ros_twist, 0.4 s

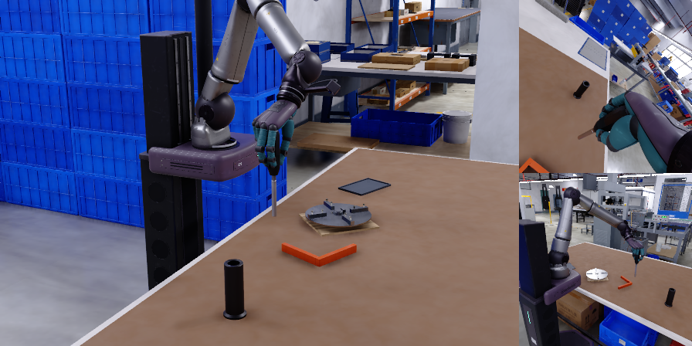R 410 -336 263, -2 -11 -99, -24 -97 11, 20, tips 16 30 124, 23 63 124, 7 67 124, -10 43 56, -22 42 50. Base. Camera 1046 -1686 682, -43 86 -29, 90 44 -1

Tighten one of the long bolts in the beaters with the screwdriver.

twist: {linear: {x: -0.013, y: 0.202, z: -0.029}, angular: {x: 0.01, y: -0.02, z: -0.14}}
gripper: {position: 0.005}
thumb: {thumb_x: 0.000, thumb_y: 0.000, thumb_z: 0.000}
index: {index_x: 0.000, index_y: 0.000, index_z: 0.000}
middle: {middle_x: 0.000, middle_y: 0.000, middle_z: 0.000}
ring: {ring_x: 0.000, ring_y: 0.000, ring_z: 0.000}
little: {little_x: 0.000, little_y: 0.000, little_z: 0.000}
cmd_vel: {linear: {x: 0.000, y: 0.000}, angular: {z: 0.000}}
